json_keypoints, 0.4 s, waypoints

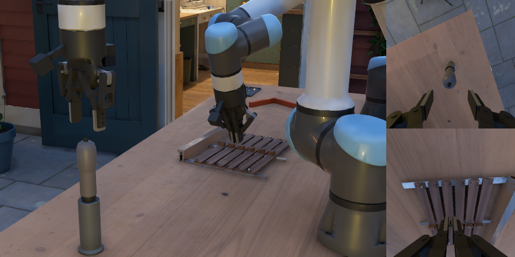R 395 131 87, -7 -33 -94, 98 -19 0, 6. L 511 643 256, -1 0 -100, 92 -39 -1, 63. Camera 13 1418 513, 35 -89 -29, -93 -37 1
{"right": {"points": [403.1, 169.6, 199.8, 382.3, 133.0, 86.7, 407.7, 128.0, 86.6]}, "left": {"points": [511.5, 642.5, 375.7, 548.9, 626.7, 255.5, 472.9, 659.0, 256.0]}}

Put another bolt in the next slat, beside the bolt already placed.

{"right": {"points": [382.9, 237.4, 181.0, 366.7, 193.1, 70.2, 386.5, 190.6, 70.1]}, "left": {"points": [511.5, 642.5, 375.3, 548.8, 626.4, 255.0, 473.1, 659.4, 255.5]}}
